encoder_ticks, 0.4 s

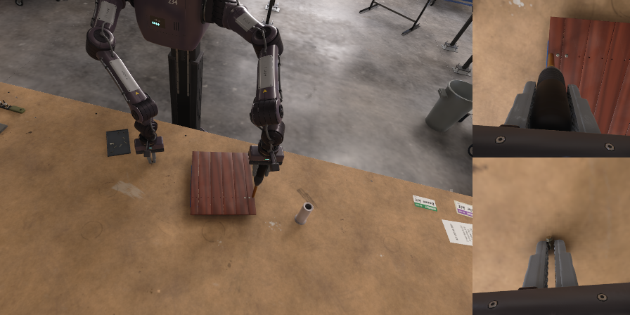R joints 75 -8 -115 49 -63 3 -54, 504 51 12, 0 1 -100, 44 -90 -1, 7. L joints 101 44 -126 42 -76 26 105, 581 508 209, 0 0 -100, 26 -97 0, 33. Torso joints 771. Base. Camera 1228 452 1038, -64 -4 -77, -21 97 12
2899,1951,739,2605,1334,2080,1428,7,3195,2543,614,2528,1188,2346,3242,33,771,0,0,2048

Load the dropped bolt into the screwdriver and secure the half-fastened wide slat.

2897,1949,737,2599,1334,2083,1426,0,3193,2542,615,2526,1189,2346,3242,1,771,0,0,2048
